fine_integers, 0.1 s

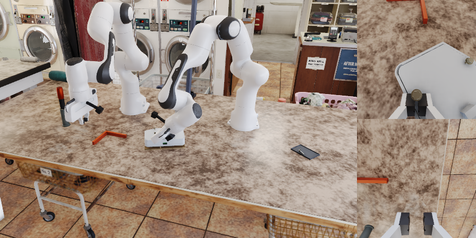R 620 -321 201, 0 0 -100, 100 -2 0, 17. L 449 -30 77, -10 -76 -64, -99 12 1, 4. Camera 1658 477 808, -85 -28 -44, -31 95 0
62005,-32097,20150,22445,21963,-46,1651,44923,-3018,7701,15806,-17825,7298,376

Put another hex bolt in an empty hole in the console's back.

61998,-32092,20154,22446,21961,-46,1651,45125,-3070,7818,15797,-17821,7308,47
